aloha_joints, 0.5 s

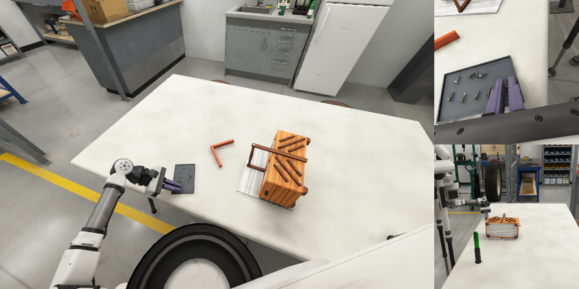R joints -86 59 97 103 70 89 88, 595 53 19, -23 -75 -62, -96 29 0, 8. Torso joints 636. Base. Head -16 49. Camera 245 -21 664, 63 -18 -76, -27 -96 0
[-1.509, 1.034, 1.686, 1.799, 1.213, 1.562, 1.541, 0.07, 0.636, 0.000, 0.000, 0.000, -0.277, 0.857]

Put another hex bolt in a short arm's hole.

[-1.509, 1.032, 1.689, 1.797, 1.215, 1.561, 1.543, 0.03, 0.636, 0.000, 0.000, 0.000, -0.276, 0.857]
